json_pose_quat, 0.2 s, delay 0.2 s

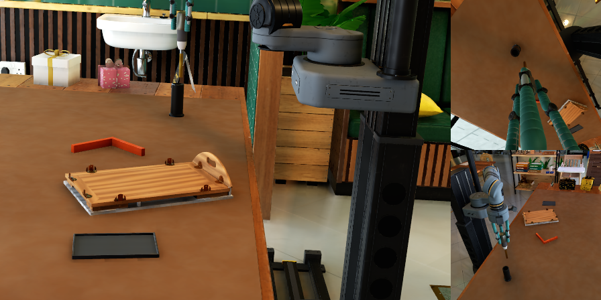R 467 -359 289, 2 -3 -100, -99 -10 -2, 37. Base. Camera 318 1770 528, 0 -96 -28, -100 -2 6
{"arm": {"position": [0.467, -0.359, 0.289], "rotation": [0.003, 0.742, -0.670, 0.015], "gripper": 0.037}, "base": [0.000, 0.000, 0.000]}

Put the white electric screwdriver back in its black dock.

{"arm": {"position": [0.467, -0.358, 0.290], "rotation": [0.004, 0.742, -0.670, 0.016], "gripper": 0.020}, "base": [0.002, -0.066, -0.001]}
